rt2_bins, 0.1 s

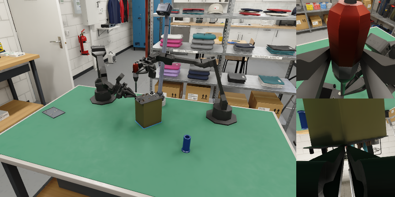R 291 -95 957, -11 95 -31, -99 -9 8, 2. L 285 -86 1112, 82 -47 -31, -50 -87 1, 33. Camera 1341 318 1507, -85 -26 -45, -29 96 0

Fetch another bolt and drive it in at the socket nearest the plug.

0 128 128 128 128 128 128 255 128 128 127 128 128 127 167
